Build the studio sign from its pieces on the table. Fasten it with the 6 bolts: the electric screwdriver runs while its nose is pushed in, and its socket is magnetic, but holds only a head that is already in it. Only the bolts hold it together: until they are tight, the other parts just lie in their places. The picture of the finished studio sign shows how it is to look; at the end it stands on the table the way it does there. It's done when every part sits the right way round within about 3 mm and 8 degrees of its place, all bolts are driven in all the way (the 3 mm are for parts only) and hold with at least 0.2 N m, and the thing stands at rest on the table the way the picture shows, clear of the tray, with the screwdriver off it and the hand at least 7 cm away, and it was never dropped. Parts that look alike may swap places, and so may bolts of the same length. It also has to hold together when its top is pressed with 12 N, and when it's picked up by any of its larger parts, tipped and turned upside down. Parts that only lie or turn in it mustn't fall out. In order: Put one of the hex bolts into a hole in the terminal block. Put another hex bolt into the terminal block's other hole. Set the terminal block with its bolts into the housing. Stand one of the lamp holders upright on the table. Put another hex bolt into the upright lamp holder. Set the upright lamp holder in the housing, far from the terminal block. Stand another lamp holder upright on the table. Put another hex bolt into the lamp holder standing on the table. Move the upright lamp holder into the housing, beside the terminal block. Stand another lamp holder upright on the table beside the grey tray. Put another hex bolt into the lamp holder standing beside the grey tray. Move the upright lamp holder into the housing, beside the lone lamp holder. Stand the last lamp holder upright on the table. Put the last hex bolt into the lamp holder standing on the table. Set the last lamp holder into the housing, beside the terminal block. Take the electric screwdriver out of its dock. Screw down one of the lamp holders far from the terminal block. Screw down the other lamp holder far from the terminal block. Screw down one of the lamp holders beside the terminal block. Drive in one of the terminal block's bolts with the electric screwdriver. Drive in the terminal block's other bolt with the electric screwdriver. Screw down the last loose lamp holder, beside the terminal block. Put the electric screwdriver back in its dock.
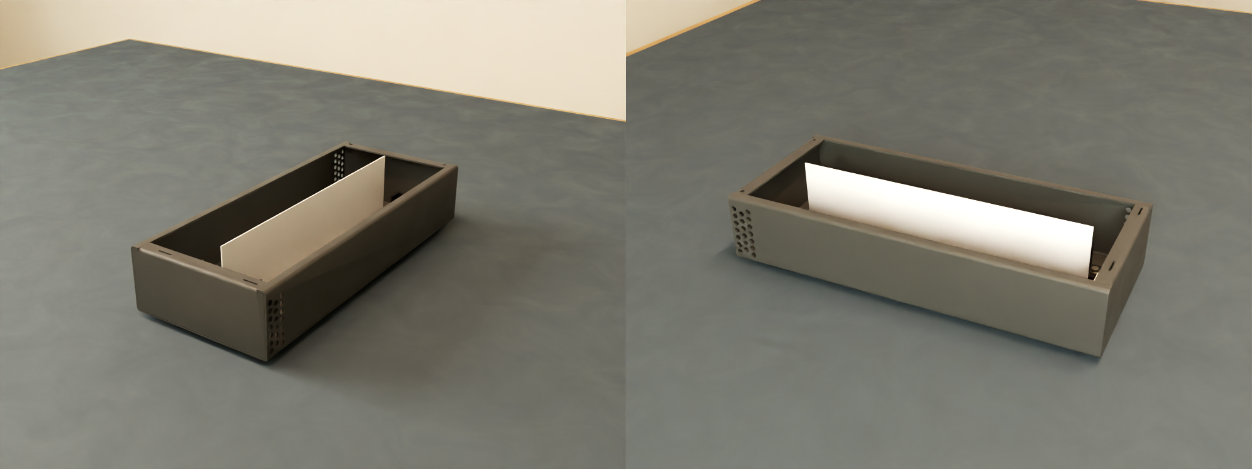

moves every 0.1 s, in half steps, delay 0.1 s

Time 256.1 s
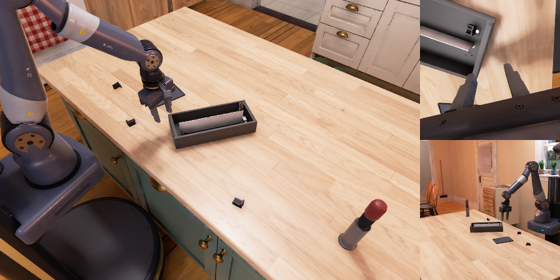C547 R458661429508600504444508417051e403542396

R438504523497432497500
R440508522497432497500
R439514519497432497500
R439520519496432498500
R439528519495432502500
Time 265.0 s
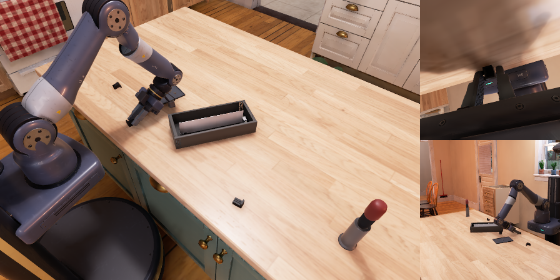C547 R425683444436558449562499422022e431579438

R499498497500500500489
hold
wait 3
R500500500500500500497
R500500500500500500497
R499500497500500500497
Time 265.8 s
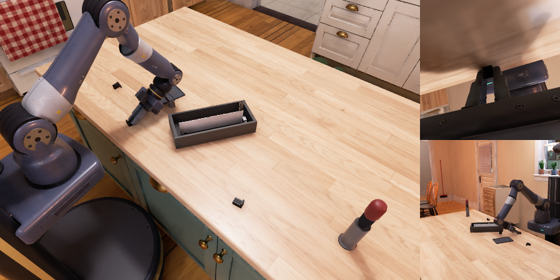C547 R425683444436558449562499422014e431579438

R499500497500500500497
R499500497500500500497
R499500497500500500497
R499500497500500500497
R499498497500500500497
R499494497501500498497
R503486499500500496500
R511478500497500486500
R518474504496500474500
R527474508495500461500
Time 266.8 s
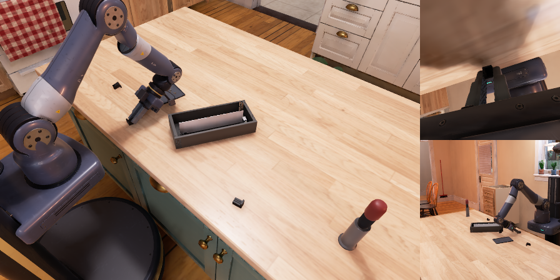C547 R426680443439560448562496422014e429576437

R537476510494502449500
R547480512494506439497
R555484515496508433497
R560488517501510433500
R562490518504514430500
